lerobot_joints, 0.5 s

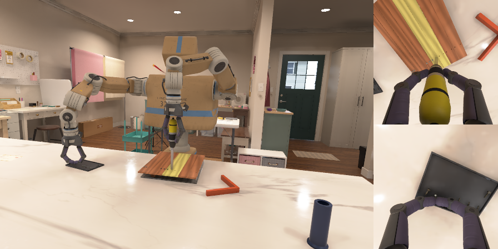R joints 98 28 -128 58 -68 24 22, 465 -383 9, -10 -1 -99, -16 99 0, 0, tips 0 -7 129, 0 7 130. L joints 123 -6 -126 68 -65 44 48, 455 91 173, -3 0 -100, 42 91 -1, 24, tips 0 21 145, 0 -20 146. Torso joints 424. Base. Camera 1320 360 378, -96 -24 -16, -24 97 4
{"right_j1.pos": 98.5, "right_j2.pos": 28.4, "right_j3.pos": -127.5, "right_j4.pos": 58.3, "right_j5.pos": -67.7, "right_j6.pos": 24.4, "right_j7.pos": 22.4, "right_grip.pos": 0, "right_thumb_x.pos": 0.0, "right_thumb_y.pos": -7.2, "right_thumb_z.pos": 129.4, "right_index_x.pos": 0.0, "right_index_y.pos": 6.6, "right_index_z.pos": 129.9, "left_j1.pos": 122.8, "left_j2.pos": -5.8, "left_j3.pos": -126.1, "left_j4.pos": 67.8, "left_j5.pos": -64.6, "left_j6.pos": 43.6, "left_j7.pos": 48.3, "left_grip.pos": 19, "left_thumb_x.pos": 0.0, "left_thumb_y.pos": 21.2, "left_thumb_z.pos": 145.2, "left_index_x.pos": 0.0, "left_index_y.pos": -19.9, "left_index_z.pos": 146.0, "t1.pos": 423.8, "forward.pos": 0.0, "left.pos": 0.0, "turn_left.pos": 0.0}

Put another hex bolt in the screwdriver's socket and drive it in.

{"right_j1.pos": 98.5, "right_j2.pos": 28.4, "right_j3.pos": -127.6, "right_j4.pos": 58.2, "right_j5.pos": -67.7, "right_j6.pos": 24.4, "right_j7.pos": 22.4, "right_grip.pos": 0, "right_thumb_x.pos": 0.0, "right_thumb_y.pos": -5.5, "right_thumb_z.pos": 129.0, "right_index_x.pos": 0.0, "right_index_y.pos": 2.0, "right_index_z.pos": 126.9, "left_j1.pos": 122.3, "left_j2.pos": -5.9, "left_j3.pos": -126.3, "left_j4.pos": 67.7, "left_j5.pos": -64.4, "left_j6.pos": 43.2, "left_j7.pos": 48.3, "left_grip.pos": 8, "left_thumb_x.pos": 0.0, "left_thumb_y.pos": -1.3, "left_thumb_z.pos": 135.5, "left_index_x.pos": 0.0, "left_index_y.pos": 13.4, "left_index_z.pos": 129.8, "t1.pos": 423.6, "forward.pos": 0.0, "left.pos": 0.0, "turn_left.pos": 0.0}
